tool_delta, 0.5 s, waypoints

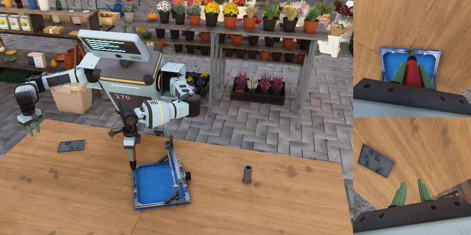R -775 1028 1526, 1 100 0, -59 0 -81, 30. L -227 1010 1290, -2 100 -5, 3 5 100, 31. Base. Camera 1190, -1 53 85, 100 2 0

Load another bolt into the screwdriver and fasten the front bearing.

R500500500 L500500501500500500469
